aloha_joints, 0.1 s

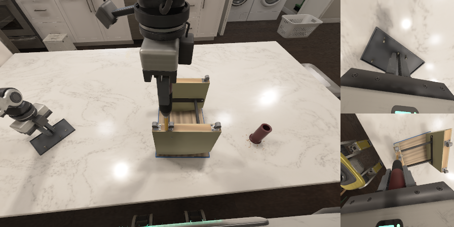R joints 106 18 -85 110 -72 94 11, 329 -9 1096, 0 0 -100, 99 -14 0, 30. L joints 46 57 -61 61 75 -71 -109, 454 483 775, 0 0 -100, 95 -32 0, 8. Torso joints 443. Base. Head -4 53. Camera 114 -5 1308, 60 -4 -80, -7 -100 0
[0.807, 0.999, -1.072, 1.057, 1.306, -1.239, -1.900, 0.07, 1.852, 0.322, -1.482, 1.927, -1.258, 1.639, 0.196, 0.27, 0.443, 0.000, 0.000, 0.000, -0.069, 0.923]

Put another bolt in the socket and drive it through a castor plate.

[0.801, 1.003, -1.070, 1.064, 1.306, -1.228, -1.898, 0.00, 1.847, 0.322, -1.486, 1.927, -1.261, 1.636, 0.195, 0.18, 0.443, 0.000, 0.000, 0.000, -0.069, 0.922]
